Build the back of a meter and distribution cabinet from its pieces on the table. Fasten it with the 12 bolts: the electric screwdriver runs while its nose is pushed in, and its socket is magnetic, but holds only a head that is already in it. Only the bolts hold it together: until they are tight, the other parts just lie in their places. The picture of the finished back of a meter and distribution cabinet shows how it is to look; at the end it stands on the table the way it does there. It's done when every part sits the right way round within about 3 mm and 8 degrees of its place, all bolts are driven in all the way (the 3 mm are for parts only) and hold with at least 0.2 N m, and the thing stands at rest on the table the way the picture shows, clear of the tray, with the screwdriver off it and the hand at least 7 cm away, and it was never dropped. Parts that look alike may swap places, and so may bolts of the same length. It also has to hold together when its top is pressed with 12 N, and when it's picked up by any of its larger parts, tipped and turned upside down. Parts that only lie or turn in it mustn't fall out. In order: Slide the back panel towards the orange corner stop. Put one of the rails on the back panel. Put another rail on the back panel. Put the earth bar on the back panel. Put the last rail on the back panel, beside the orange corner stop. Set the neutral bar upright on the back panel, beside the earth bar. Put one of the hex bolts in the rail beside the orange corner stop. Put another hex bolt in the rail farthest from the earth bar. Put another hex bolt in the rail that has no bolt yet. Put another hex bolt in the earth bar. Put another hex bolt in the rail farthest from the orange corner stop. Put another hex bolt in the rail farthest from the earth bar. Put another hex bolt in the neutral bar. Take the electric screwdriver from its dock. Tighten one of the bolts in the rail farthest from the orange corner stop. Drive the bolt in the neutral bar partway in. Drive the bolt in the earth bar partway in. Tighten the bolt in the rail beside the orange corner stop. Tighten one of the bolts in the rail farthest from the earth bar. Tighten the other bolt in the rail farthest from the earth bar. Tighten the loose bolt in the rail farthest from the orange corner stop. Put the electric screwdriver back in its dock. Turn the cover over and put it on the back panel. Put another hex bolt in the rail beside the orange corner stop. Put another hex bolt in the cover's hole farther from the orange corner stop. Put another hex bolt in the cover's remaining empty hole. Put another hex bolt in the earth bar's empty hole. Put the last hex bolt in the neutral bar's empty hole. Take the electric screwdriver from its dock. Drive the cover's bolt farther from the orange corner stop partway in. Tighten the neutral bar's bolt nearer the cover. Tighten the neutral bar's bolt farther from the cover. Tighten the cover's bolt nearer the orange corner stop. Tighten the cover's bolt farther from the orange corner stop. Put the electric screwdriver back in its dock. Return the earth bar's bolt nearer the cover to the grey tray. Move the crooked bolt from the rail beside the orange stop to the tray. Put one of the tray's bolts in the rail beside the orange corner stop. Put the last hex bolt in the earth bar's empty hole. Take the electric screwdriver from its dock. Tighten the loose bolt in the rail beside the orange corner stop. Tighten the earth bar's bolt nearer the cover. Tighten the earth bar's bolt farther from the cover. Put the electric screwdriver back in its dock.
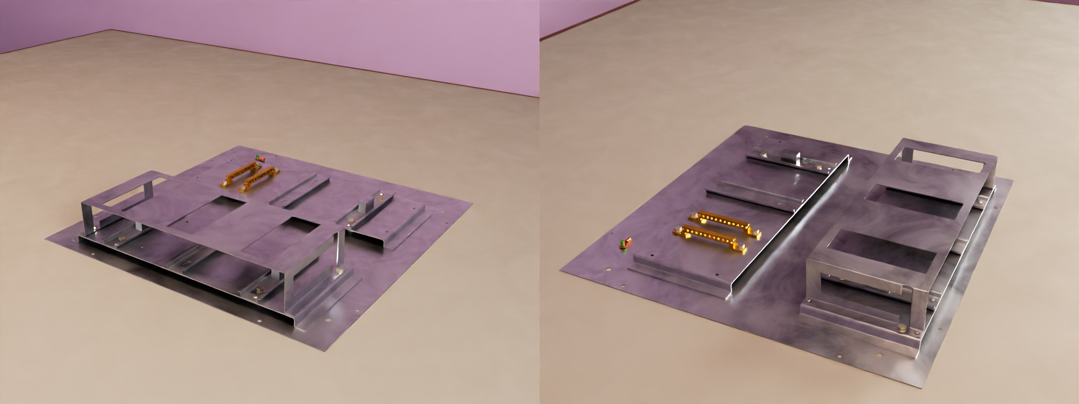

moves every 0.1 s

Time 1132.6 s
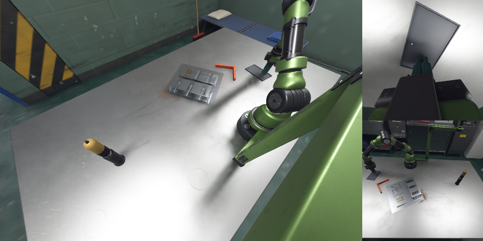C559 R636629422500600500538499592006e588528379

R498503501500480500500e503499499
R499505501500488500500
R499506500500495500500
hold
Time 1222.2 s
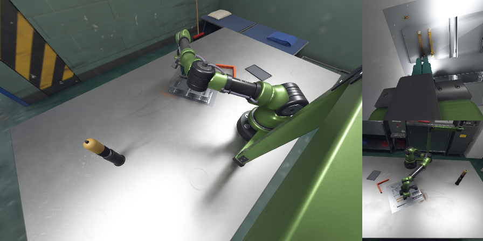C559 R504627416505598519593503462006e514563329

R500502500
hold
hold
hold
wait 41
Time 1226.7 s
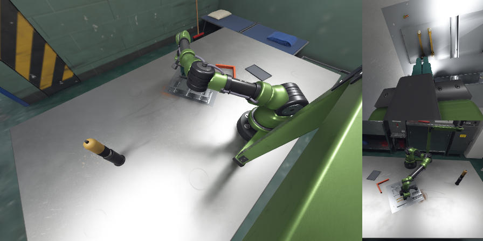C559 R504627416505598518593503462006e514563329

R501501499
R502502498
R502503498
R501503499
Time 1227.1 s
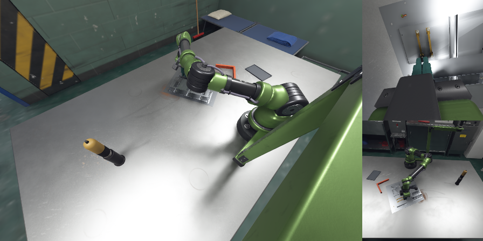C559 R505628416505598518593503462006e514563329

R501503500
hold
hold
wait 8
R500501500
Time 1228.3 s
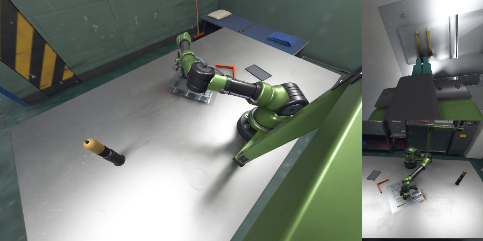C559 R505629416505598518593503462006e514563329

R500502500501500499500
R500502500
hold
R500501500
hold
